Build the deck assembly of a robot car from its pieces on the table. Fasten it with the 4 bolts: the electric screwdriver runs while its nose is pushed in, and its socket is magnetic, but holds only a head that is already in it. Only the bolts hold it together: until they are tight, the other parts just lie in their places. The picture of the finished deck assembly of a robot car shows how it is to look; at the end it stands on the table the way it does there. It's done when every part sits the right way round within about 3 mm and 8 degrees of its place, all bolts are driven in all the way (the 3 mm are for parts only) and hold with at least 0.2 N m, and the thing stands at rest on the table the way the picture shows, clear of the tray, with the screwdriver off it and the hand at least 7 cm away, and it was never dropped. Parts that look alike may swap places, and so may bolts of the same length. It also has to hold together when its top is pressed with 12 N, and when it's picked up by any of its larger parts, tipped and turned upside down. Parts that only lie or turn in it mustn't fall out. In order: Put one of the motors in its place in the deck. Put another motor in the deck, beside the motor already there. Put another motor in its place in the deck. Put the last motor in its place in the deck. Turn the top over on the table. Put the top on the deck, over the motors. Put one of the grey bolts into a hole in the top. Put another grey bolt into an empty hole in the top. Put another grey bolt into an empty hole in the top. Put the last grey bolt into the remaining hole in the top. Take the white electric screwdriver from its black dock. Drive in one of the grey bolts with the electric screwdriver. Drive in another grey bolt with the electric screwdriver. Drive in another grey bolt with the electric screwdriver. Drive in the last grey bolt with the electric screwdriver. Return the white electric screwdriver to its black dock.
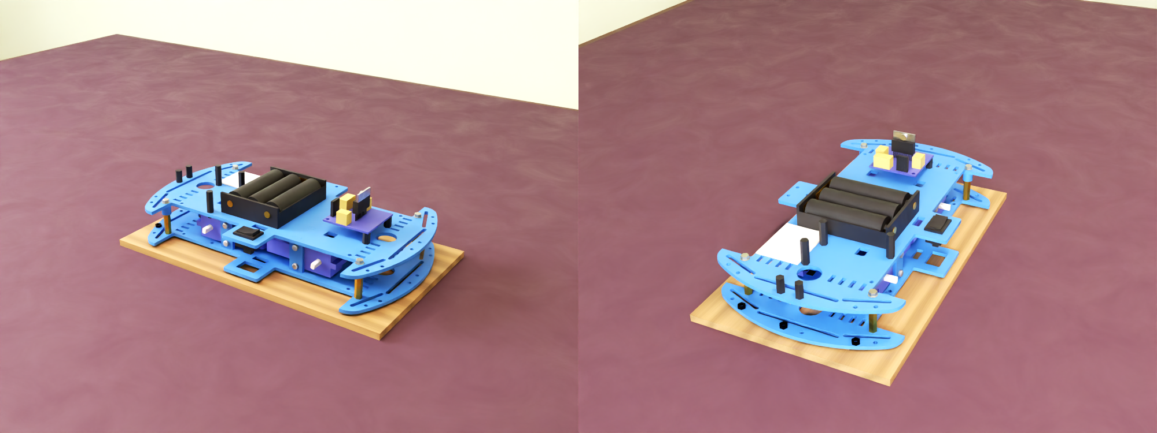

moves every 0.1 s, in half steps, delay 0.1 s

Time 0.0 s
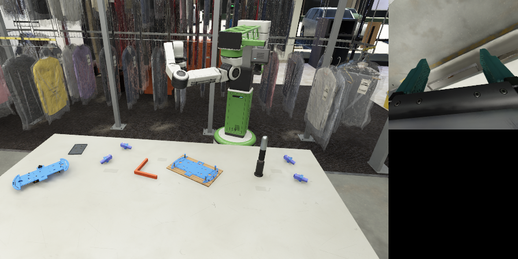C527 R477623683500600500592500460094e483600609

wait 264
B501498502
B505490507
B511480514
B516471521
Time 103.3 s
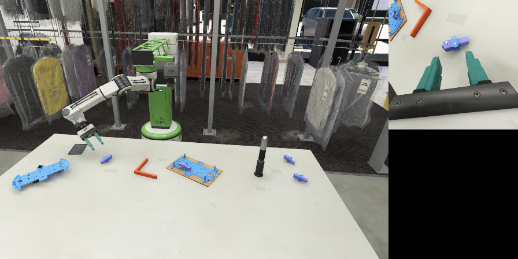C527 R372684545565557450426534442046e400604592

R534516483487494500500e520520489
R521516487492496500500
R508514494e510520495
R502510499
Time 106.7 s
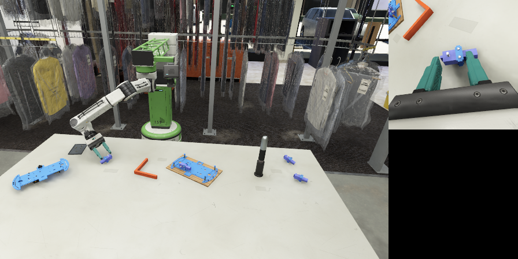C527 R381694539566555448426530439046e406613589

R504504495
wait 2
R499498502500500500479
hold
R500500500
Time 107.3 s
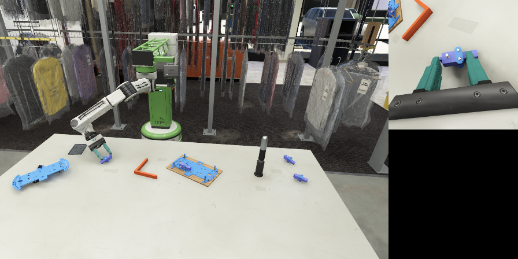C527 R381694539565555448426530439046e407613589

hold
hold
hold
hold
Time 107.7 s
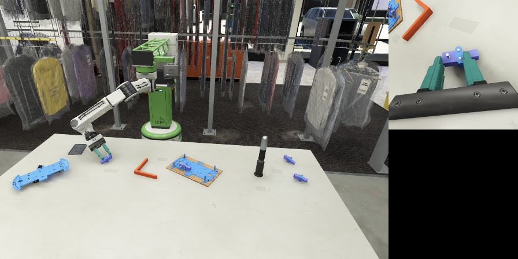C527 R381695538566555448427530439037e407613589

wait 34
R500494500
R499488502
R498478501499500502500
R495472503499498504500
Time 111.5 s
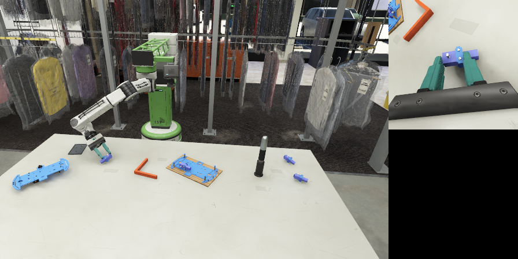C527 R381692539565555448426530439037e407612589

R486468504499494510500e503476505
R475468507501492517500
R460470507500488527500
R448472507499482537500
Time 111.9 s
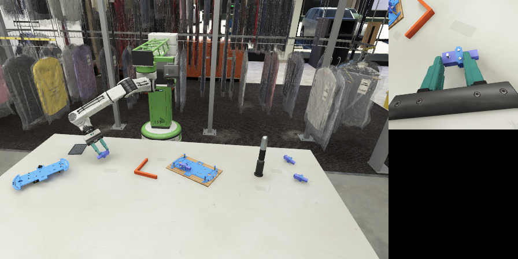C527 R374685540559565452427517434037e408607590

R434478511499474546500
R420486515499468550500e496506499
R409492516498462554500
R402492518500458556500
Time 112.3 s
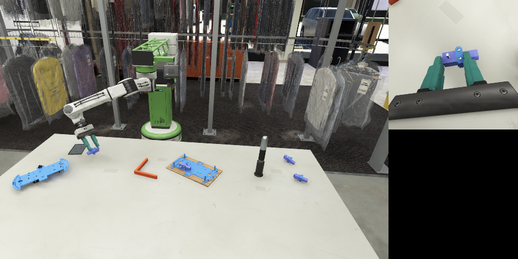C527 R359682542544581462441495419037e408609589

R399494517500456556500e482520499
R397494517498452554500
R394492520497450551500
R395490520497448551500e472516502
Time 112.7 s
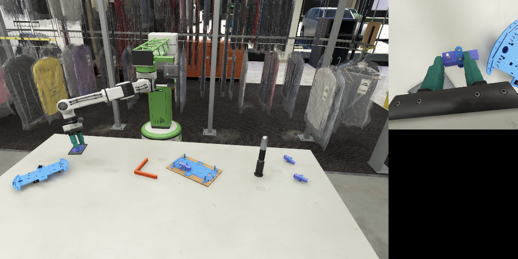C527 R337681546520594472479477405037e402614589

R394486518497448549500
R391486515496448547500
R390488512494446546500e457512510
R390486510494446546500
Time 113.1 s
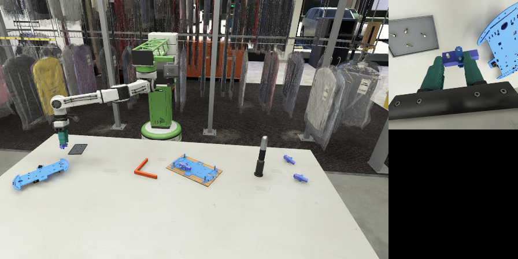C527 R311678549494596472532475409037e394617591

R390486510492446546500
R390488510492448546500e450506520
R398486511491452543500
R414486509493458538500
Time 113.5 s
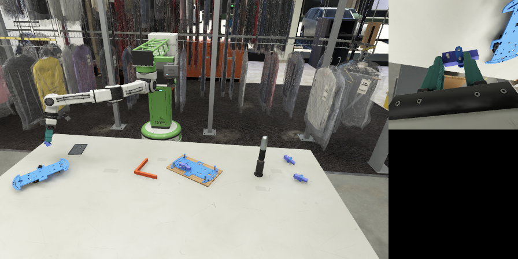C527 R291676551478590463566485426037e383618595

R430486510494466534500
R443490508494474527500
R461490505494480519500
R474492503496486513500
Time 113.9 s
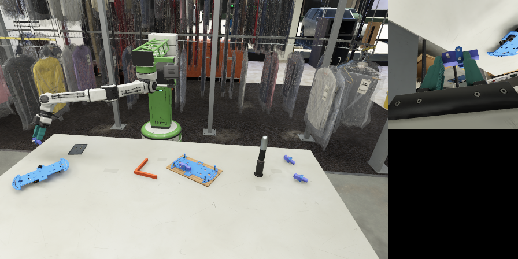C527 R278674553470583454582498442037e377619598

R487496500
hold
hold
hold
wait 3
